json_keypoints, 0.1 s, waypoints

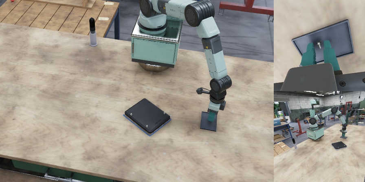R 394 348 28, 1 0 -100, 98 -18 1, 19. Camera 1547 169 1249, -71 -12 -69, -20 98 3
{"arm": {"points": [392.8, 347.9, 148.5, 374.5, 351.7, 28.3, 413.1, 344.7, 28.6]}}

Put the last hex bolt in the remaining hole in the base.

{"arm": {"points": [393.0, 348.1, 139.5, 376.5, 350.9, 19.4, 410.7, 345.1, 19.6]}}
